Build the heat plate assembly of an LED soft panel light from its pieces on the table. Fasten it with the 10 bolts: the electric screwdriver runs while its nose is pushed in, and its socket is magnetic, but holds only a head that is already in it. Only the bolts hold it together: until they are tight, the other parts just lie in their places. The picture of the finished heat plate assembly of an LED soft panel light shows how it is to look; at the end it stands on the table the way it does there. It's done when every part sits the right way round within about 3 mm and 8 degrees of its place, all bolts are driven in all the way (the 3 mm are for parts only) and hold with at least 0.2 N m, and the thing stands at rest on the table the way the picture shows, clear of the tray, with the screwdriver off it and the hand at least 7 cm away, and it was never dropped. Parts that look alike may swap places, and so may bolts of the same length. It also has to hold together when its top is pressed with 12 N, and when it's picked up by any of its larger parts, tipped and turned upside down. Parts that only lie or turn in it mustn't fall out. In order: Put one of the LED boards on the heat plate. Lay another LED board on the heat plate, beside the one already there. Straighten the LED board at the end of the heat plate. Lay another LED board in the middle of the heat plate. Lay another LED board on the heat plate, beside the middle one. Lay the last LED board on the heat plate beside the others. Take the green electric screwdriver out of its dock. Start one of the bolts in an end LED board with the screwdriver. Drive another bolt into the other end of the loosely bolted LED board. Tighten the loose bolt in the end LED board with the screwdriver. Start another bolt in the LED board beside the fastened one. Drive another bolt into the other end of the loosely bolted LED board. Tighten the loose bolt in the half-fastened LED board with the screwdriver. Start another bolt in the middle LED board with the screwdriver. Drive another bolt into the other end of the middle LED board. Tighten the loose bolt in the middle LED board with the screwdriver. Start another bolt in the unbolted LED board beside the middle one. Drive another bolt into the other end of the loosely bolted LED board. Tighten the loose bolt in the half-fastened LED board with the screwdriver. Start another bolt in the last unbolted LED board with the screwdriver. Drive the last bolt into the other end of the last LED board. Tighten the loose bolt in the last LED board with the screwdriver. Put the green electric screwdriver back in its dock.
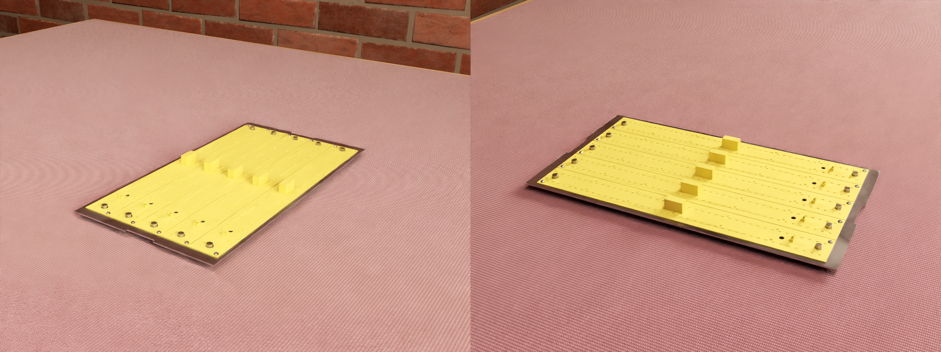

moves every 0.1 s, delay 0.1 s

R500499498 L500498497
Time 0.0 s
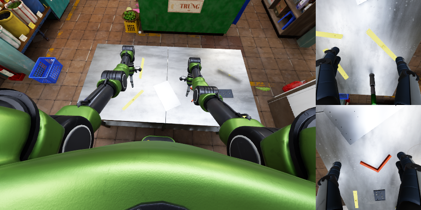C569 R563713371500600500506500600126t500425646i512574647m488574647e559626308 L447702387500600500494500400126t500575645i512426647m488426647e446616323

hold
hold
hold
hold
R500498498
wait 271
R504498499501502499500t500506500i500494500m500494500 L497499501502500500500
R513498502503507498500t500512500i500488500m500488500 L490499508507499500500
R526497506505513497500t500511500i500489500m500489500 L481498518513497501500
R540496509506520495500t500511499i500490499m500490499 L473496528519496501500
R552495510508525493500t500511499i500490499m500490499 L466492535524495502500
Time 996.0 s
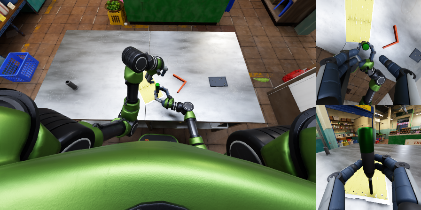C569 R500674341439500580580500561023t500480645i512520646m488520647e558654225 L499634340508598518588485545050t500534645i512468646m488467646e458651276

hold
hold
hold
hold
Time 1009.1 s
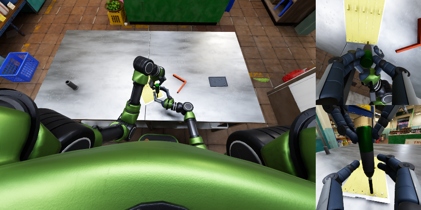C569 R500676341439500580580500561038t500472645i512527646m488527646e558654225 L499660344500600500589500546019t500517642i512484645m488479645e455653270

Rt500497501i500502501m500502501
Rt500491503 Lt500476488
Rt500495502i500503501m500502501
Rt500509498i500493499m500492498
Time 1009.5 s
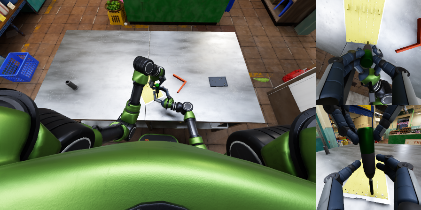C569 R499675341439501580580500561036t500473645i512526646m488526646e558654225 L499660344500600500589500546019t500517642i512484645m488479645e455653270

Rt500520494i500485496m500484496
Rt500522492i500483495m500483495
Rt500517493
Rt500518493i500485495m500484495
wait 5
R501499498501500500500
hold
hold
hold
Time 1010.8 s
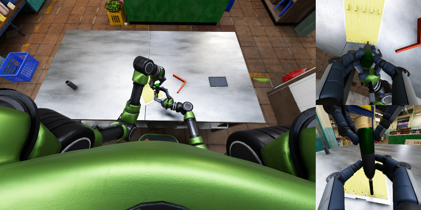C569 R499675341439500580580499561023t500480643i512521645m488521646e558654225 L499660343500600500589500546019t500517642i512484645m488479645e455653270

hold
hold
hold
hold
hold
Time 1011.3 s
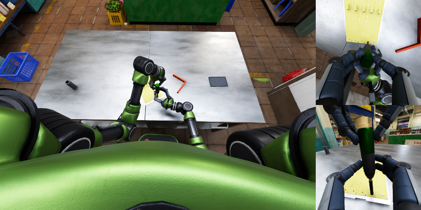C569 R499675341439500580580499561023t500480643i512521645m488521646e558654225 L499660343500600500589500546019t500517642i512484645m488479645e455653270

hold
hold
hold
hold
hold
hold
hold
hold
Rm500484494
Lm500525489
hold
hold
hold
hold
hold
hold
Rt500517494
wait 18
Ri500486496
hold
hold
hold
hold
hold
hold
hold
Ri500485495
hold
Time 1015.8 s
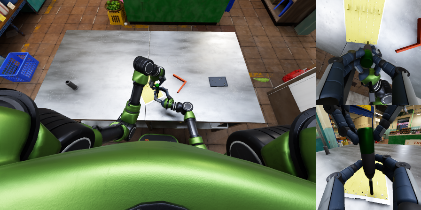C569 R499675341439500580580499561023t500480644i512521646m488521646e558654225 L499660343500600500589500546018t500517642i512484645m488479645e455653270

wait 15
Lt500484493i500511496m500517494
Lt500496499i500503499m500504499
Lt500501500i500499500m500499500
Lt500502500i500498500m500498500
Lt500503500i500497500m500497500
Lt500505500i500493500m500495500
Lt500512502i500487501m500489501
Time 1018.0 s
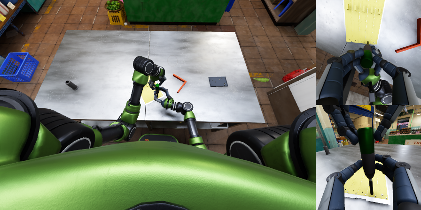C569 R499675341439500580580499561023t500480644i512521646m488521646e558654224 L499660343500600500589500546024t500520643i512481645m488476646e455653270

Lt500511502m500492501
Lt500509502i500492501m500496501
Li500496501
L500496499
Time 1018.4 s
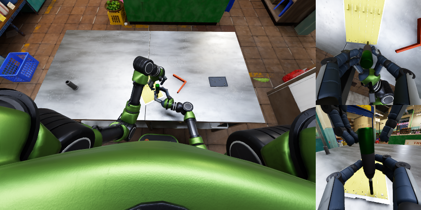C569 R500675341439500580580499561023t500480644i512521646m488521646e558654224 L499660343500600500589500546046t500531645i512469646m488467647e455653270

L500486498
R498499498501500498500 L500473497501500500500t500501500i500499500
R493500494506500492500m500483494 L499460496504500499500
R488501489510500487500 L498453495507500497500
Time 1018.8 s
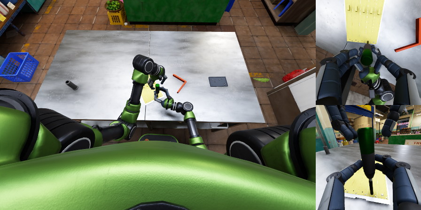C569 R500675341439500580580499561023t500480644i512521646m488521646e558654224 L499658343500600500589500546049t500533645i512468647m488467647e456652271

R484502486513500483500 L497452494509500496500
R483503486514500481500m500484494 L497456494511500495500
R482505486514500481500 L497464495510500495500
R484505487513500483500 L498474495508500496500
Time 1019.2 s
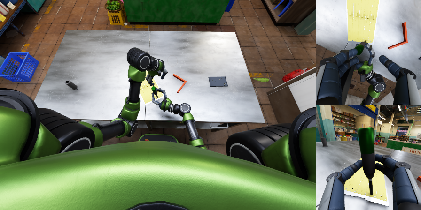C569 R495676337440500580578477559023t500480644i512521646m488520646e560653221 L499641342504599510588492546050t500534645i512467647m488467647e457651275

R488503490509500489500 L499485497505500498500
R493499493504500494500 L500493498
R495495495
R496492496t500518493i500486495
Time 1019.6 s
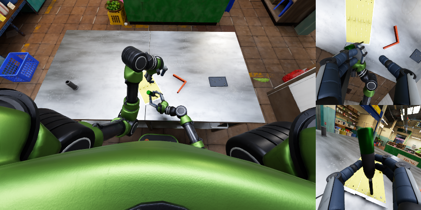C569 R491677334440500580573459555023t500480644i512520646m488520645e564652219 L498634341507598518588485545050t500534645i512467647m488467647e458651276

hold
hold
hold
hold
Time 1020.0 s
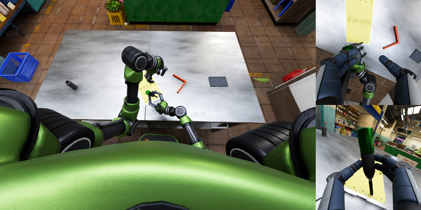C569 R489676333440500580572459555023t500480644i512520646m488520645e564652219 L498634341507598518588485545050t500534645i512467647m488467647e458651276

hold
hold
hold
hold
hold
hold
hold
hold
hold
hold
hold
hold
hold
hold
hold
hold
hold
hold
hold
hold
hold
Rm500485495
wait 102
Rt500519492
hold
hold
hold
hold
hold
hold
hold
hold
hold
hold
hold
hold
hold
hold
hold
hold
hold
hold
hold
hold
hold
hold
hold
hold
hold
hold
hold
hold
hold
hold
hold
hold
hold
hold
Rm500486496
hold
hold
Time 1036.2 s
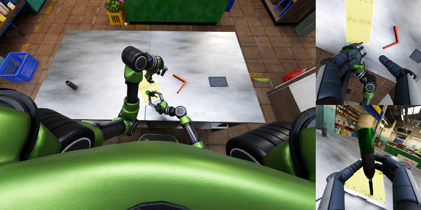C569 R489676333440500580572459555023t500480644i512520646m488520646e564652219 L498634341507598518588485545050t500534645i512467647m488467647e458651276

Rm500485495
hold
hold
hold
hold
hold
hold
hold
Rt500518493
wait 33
Rm500484495
hold
hold
hold
hold
hold
hold
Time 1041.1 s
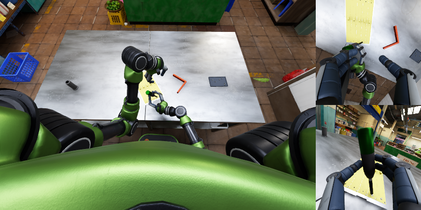C569 R489676333440500580572459555023t500480644i512520646m488520646e564652219 L498634341507598518588485545050t500534645i512467647m488467647e458651276

hold
hold
hold
hold
hold
hold
hold
hold
hold
Rm500484494
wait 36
R502494501
R506487503500500498500
R516484508500499496500
R528487512500499493500
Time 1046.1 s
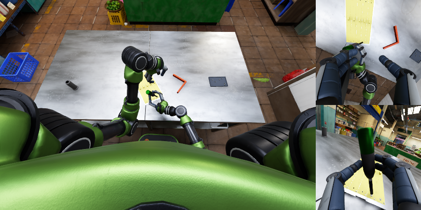C569 R490674334439501580572458555023t500480644i512520646m488520646e564652219 L498634341507598518588485545050t500534645i512467647m488467647e458651276

R540491516500499490500
R549493518501499489500
R554494520500499488500
R555495520500498488500
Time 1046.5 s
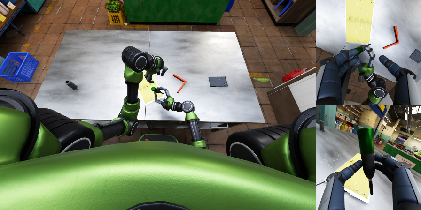C569 R502671339439507579567451556023t500480644i512520646m488520646e559653219 L498634341507598518588485545050t500534645i512467647m488467647e458651276

R554496520500498487500
R554497520500499487500
R554499521500499487500
R555502522500499487500
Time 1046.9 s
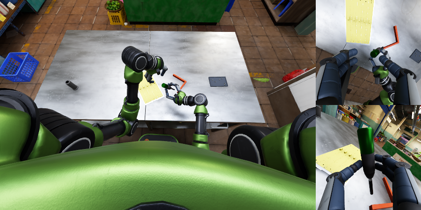C569 R520670346438515577558442558023t500480644i512520646m488520646e554654227 L498634341507598518588485545050t500534645i512467647m488467647e458651276

R555505522500499487500
R555507521500499488500
R556508521500499488500
R557508522500499488500
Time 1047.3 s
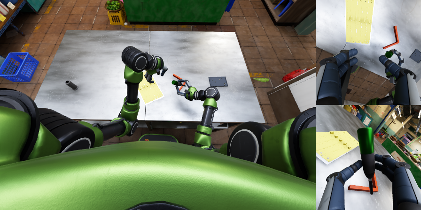C569 R539671353440524576548435559023t500480644i512520646m488520646e555655239 L498634341507598518588485545050t500534645i512467647m488467647e458651276

R557508522500498487500
R556510520500498487500
R556512518500499487500
R556514517500499487500
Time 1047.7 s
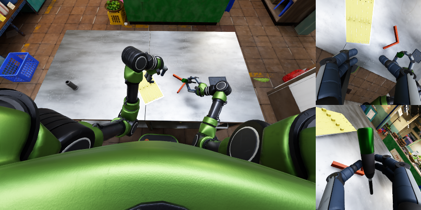C569 R559675360442533575536428560023t500480644i512520646m488520646e560655252 L498634341507598518588485545050t500534645i512467647m488467647e458651276

R554515516500499488500
R552516515500499488500
R546516514500499489500
R538516512500499491500
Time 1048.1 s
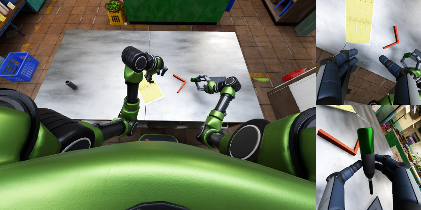C569 R577681366446540574525424560023t500480644i512520646m488520646e568653262 L498634341507598518588485545050t500534645i512467647m488467647e458651276

R526517509499500493500
R514518504
R505515501
R501508499
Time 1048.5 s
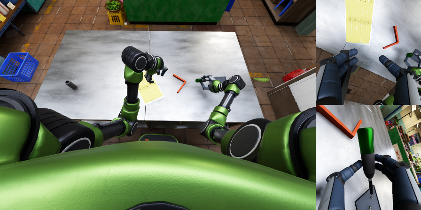C570 R588687370449545573518422561023t500480644i512520646m488520646e572650267 L498634341507598518588485545050t500534645i512467647m488467647e457651275

hold
hold
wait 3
Rt500518493
hold
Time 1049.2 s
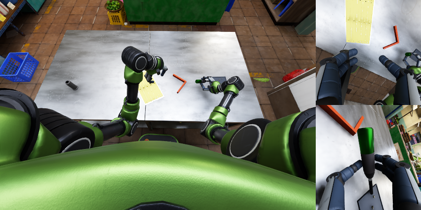C569 R589690370450546573518422561023t500480644i512520646m488520646e572650267 L498634341507598518588485545050t500534645i512467647m488467647e457651275

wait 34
R502500501
R506502504501499499500
R511504506
R515506508
R515505507
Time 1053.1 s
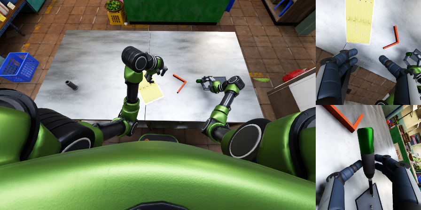C569 R591691371449545573517422560023t500480644i512520646m488520646e574650269 L498634341507598518588485545050t500534645i512467647m488467647e458651276

R514502506
R512499504499500499500
R511497504498499499500m500483493
R511497504497499499500
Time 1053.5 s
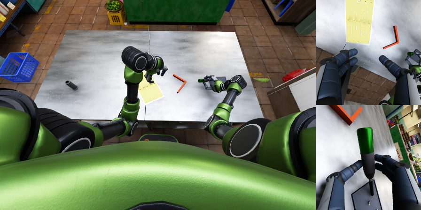C570 R596692374449546573516422560023t500480644i512520646m488520646e577648273 L498634341507598518588485545050t500534645i512467647m488467647e457651275

R511497504497499499500i500487496
R511497503497499499500m500484494
R511497503
R510497503498499499500
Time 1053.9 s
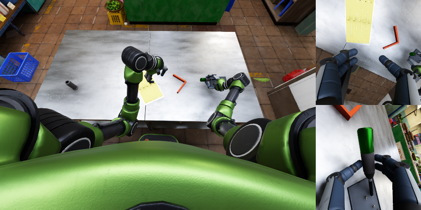C570 R600692375449549571515424563023t500480644i512520646m488520645e580645277 L498634341507598518588485545050t500534645i512467647m488467647e457651275

R510498503498499499500
R510498504497498499500
R510498503
R510498504498499499500
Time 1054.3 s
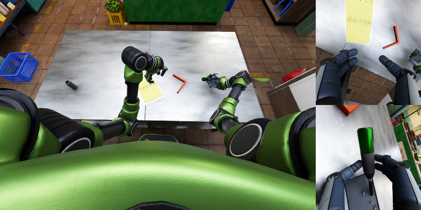C570 R603692377448551569513425565023t500480644i512520646m488520645e584643280 L498634341507598518588485545050t500534645i512467647m488467647e457651275

R510498503498499499500
R511497504498499499500
R511497503497499499500
R511497504
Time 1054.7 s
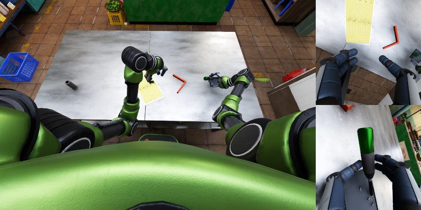C570 R608692378448553566511427568023t500480644i512520646m488520645e587640284 L498634341507598518588485545050t500534645i512467647m488467647e457651275

R511498504498499499500
R511499505498499499500
R510499505498499499500
R510498504497499499500
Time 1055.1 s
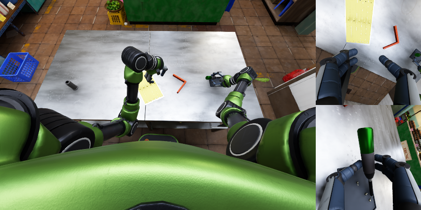C570 R612692380447556564510429570023t500480644i512520646m488520645e590636288 L498634341507598518588485545050t500534645i512467647m488467647e457651275

R510498502497498499500
R511497501
R512498500498499498500
R512498499498499498500i500486495
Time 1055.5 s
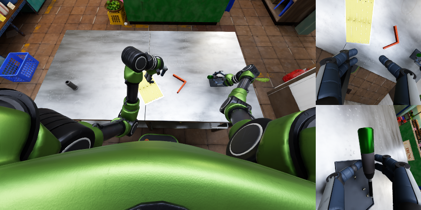C570 R616692381447558562508431572023t500480644i512520646m488520645e594631292 L498634341507598518588485545050t500534645i512467647m488467647e457651275

R511497500498499499500
R508498499498499499500
R506498499
R503498499
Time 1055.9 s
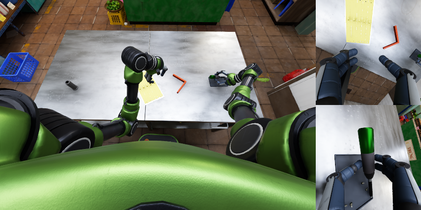C570 R619692381447560560506433574023t500480644i512520646m488520645e597627295 L498634341507598518588485545050t500534645i512467647m488467647e457651275

hold
hold
hold
hold
hold
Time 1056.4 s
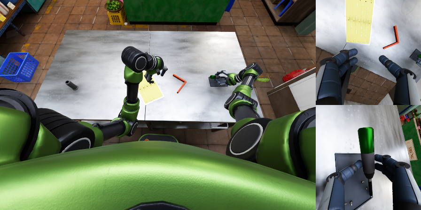C570 R620691382447561559506433574023t500480644i512520646m488520645e598626295 L498634341507598518588485545050t500534645i512467647m488467647e457651275

hold
hold
hold
hold
hold
hold
hold
hold
hold
Rm500485495
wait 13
R500499499500499500500
hold
R501499499
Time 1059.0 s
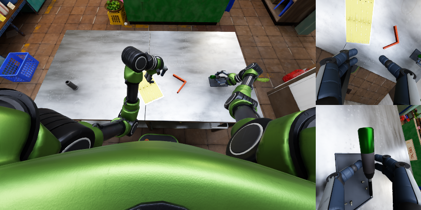C570 R620691382447561559506433574023t500480644i512520646m488520645e598626296 L498634341507598518588485545050t500534645i512467647m488467647e457651275

R502499499500499499500
hold
R503501500
R503502500501500498500
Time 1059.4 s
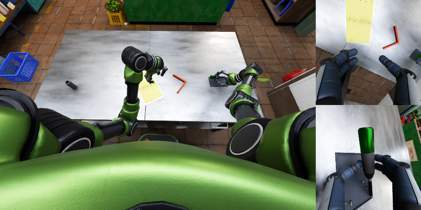C569 R620692381446561558504433574023t500480644i512520646m488520645e599625296 L498634341507598518588485545050t500534645i512467647m488467647e458651275

R503503500502500497500
R502504499502500496500
R501504499502500495500
R500504499502500495500
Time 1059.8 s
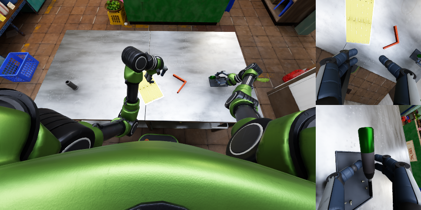C569 R621693382447561559503432573023t500480644i512520646m488520645e599625296 L498634341507598518588485545050t500534645i512467647m488467647e458651276

R500503499502500495500
R500502499502501496500
R500503499502501496500
R500502500502500496500
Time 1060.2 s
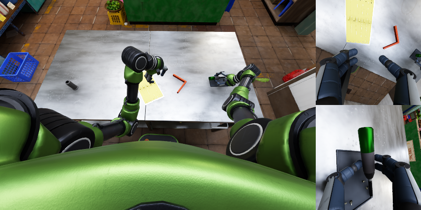C569 R620694381450563560499431572023t500480644i512520646m488520645e596629294 L498634341507598518588485545050t500534645i512467647m488467647e458651276

R500503500502500495500
R500502500502500496500
R501501500502501496500
R500499499
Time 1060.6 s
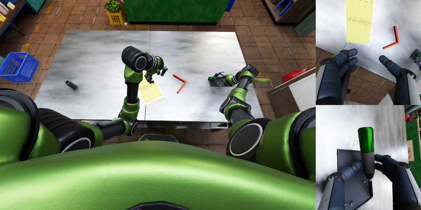C569 R620696381453564561496429571023t500480644i512520646m488520645e594631292 L498634341507598518588485545050t500534645i512467647m488467647e458651276

R499497498500500500500
R498494498499500502500
R497491498499500504500
R494488498498501505500
